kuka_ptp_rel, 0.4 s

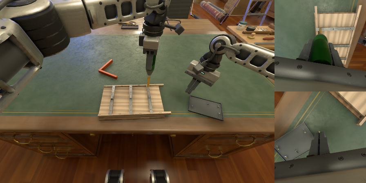R joints 68 52 -73 92 -89 88 -104, 450 -233 77, -12 23 -97, 63 77 10, 2. L joints 96 -4 -92 56 -84 92 -43, 509 -53 181, 0 0 -100, -98 20 0, 37. Torso joints 357. Base. Head 0 50. Camera 117 0 466, 64 0 -77, 0 -100 0

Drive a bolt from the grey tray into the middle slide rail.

R: PTP_REL {A1 -3.23, A2 -0.83, A3 2.85, A4 -1.31, A5 7.10, A6 -4.47, A7 10.49}
R: GRIP(0.0)
L: PTP_REL {A1 -0.08, A2 0.43, A3 -0.05, A4 0.66, A5 -0.04, A6 -0.12, A7 0.22}
L: GRIP(0.0)
